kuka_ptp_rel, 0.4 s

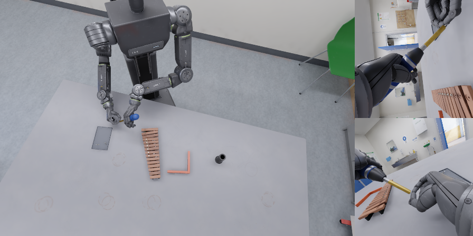R joints -40 0 19 107 -58 23 136, 331 -276 53, 72 61 -34, 67 -73 11, 0, tips 14 35 90, 16 46 91, 6 37 55, -8 35 49, -18 34 45. L joints 32 0 -85 94 -29 -58 12, 416 -205 134, 81 3 -59, -19 96 -22, 0, tips 14 -47 101, 18 -60 104, 4 -33 103, -10 -49 102, -23 -47 90. Torso joints 776. Base. Camera 851 -162 1137, -35 19 -92, 38 92 5

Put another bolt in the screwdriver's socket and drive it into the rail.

R: PTP_REL {A1 0.03, A2 0.03, A3 0.05, A4 -0.07, A5 0.05, A6 0.07, A7 0.01}
L: PTP_REL {A1 0.52, A2 2.17, A3 -0.60, A4 -0.29, A5 -3.58, A6 7.74, A7 2.93}
